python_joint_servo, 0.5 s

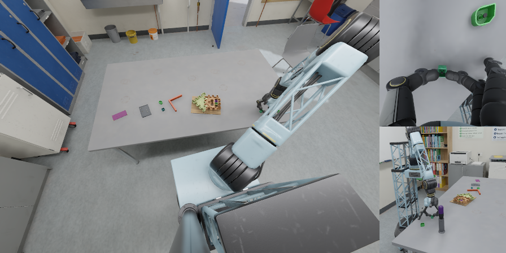R joints 64 51 12 100 -18 31 124, 447 -553 18, 0 0 -100, -96 -27 0, 12, tips 0 -20 158, 30 102 173, 0 15 160, -30 102 173. Torso joints 505. Base. Camera 3 186 878, 47 -13 -88, -26 -96 0
arm.servo_j([1.112, 0.882, 0.205, 1.753, -0.316, 0.541, 2.165])
arm.gripper.move(0.012)
arm.move_thumb(0.000, -0.020, 0.158)
arm.move_index(0.030, 0.102, 0.173)
arm.move_middle(0.000, 0.015, 0.160)
arm.move_ring(-0.030, 0.102, 0.173)
torso.move(0.505)
base.move(0.000, 0.000, 0.000)

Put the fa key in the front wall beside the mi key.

arm.servo_j([1.111, 0.875, 0.206, 1.756, -0.313, 0.545, 2.164])
arm.gripper.move(0.000)
arm.move_thumb(0.000, -0.017, 0.156)
arm.move_index(0.030, 0.094, 0.177)
arm.move_middle(0.000, 0.010, 0.157)
arm.move_ring(-0.030, 0.094, 0.177)
